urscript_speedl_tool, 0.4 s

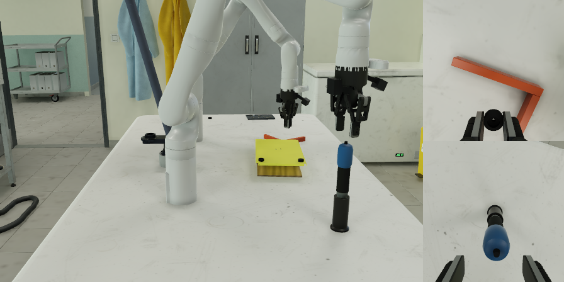R 331 266 1045, 0 100 0, 27 0 -96, 59. L 330 452 1863, 0 100 0, -65 0 -76, 19. Camera 1303, 0 28 96, 100 1 0

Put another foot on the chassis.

speedl(in_tool([0.000, 0.000, 0.000, 0.00, 0.00, 0.00]), a=5) # right
rq_move(80) # right
speedl(in_tool([0.110, 0.137, -0.031, 0.00, 0.00, 0.00]), a=5) # left
rq_move(205) # left
